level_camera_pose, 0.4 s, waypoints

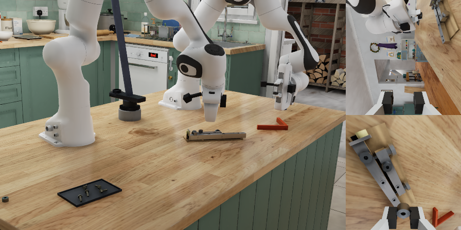R 163 427 1584, 5 92 40, 12 -40 91, 16. L 448 362 1770, -61 0 -79, 0 100 0, 26. Camera 1295, 1 27 96, 100 -3 0
R541607646505592540512460591016 L612591693439500421500600500026

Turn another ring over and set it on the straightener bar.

R540613644501599514501486599012 L612590692439500421500600500026
